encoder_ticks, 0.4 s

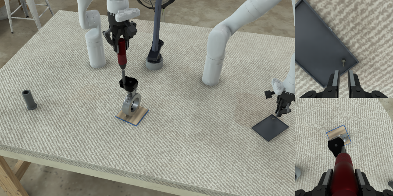R joints 33 19 -8 67 3 93 9, 414 -48 401, 2 1 -100, 76 -64 1, 35. L joints -72 35 -22 116 23 33 117, 279 652 60, 1 0 -100, -99 -13 -1, 13. Camera 1250 253 989, -69 -16 -70, -23 97 0
2425,2263,1952,2808,2083,3110,2151,35,1226,2451,1793,3365,2311,2423,3378,13

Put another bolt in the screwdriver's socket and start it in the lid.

2428,2265,1952,2800,2085,3117,2149,25,1240,2455,1803,3374,2316,2410,3363,11
